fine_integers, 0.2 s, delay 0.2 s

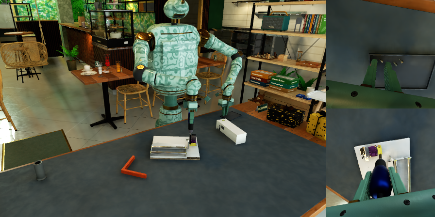R 502 -182 944, 1 0 -100, 88 -48 1, 35. L 288 305 785, 0 0 -100, 6 100 0, 17. Base. Camera 1427 -906 1505, -79 47 -39, 51 86 0
50191,-18222,94401,27040,15951,101,3456,28802,30545,78539,-996,-31376,3,1665,0,0,0

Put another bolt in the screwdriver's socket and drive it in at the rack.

50158,-18167,94130,27035,15961,116,2428,28677,30534,77962,-990,-31385,-6,1665,2,13,0
